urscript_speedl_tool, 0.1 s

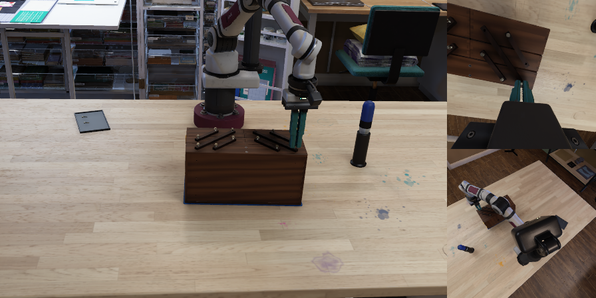R 207 630 1209, 0 100 0, 99 0 16, 4. Camera 808, 2 48 88, 100 -4 0

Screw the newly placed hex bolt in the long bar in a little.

speedl(in_tool([0.000, 0.000, 0.000, 0.00, 0.00, 0.00]), a=5)
rq_move(193)
